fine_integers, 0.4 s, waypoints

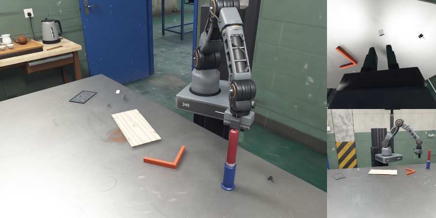R 405 261 881, 0 0 -100, 4 100 0, 26. Base. Camera 1324 462 1477, -77 -43 -47, -48 88 -2
40484,26122,88120,581,31396,-74,2558,0,0,0

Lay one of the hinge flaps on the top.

42028,26153,80950,-1074,31429,-119,2558,-1,0,2
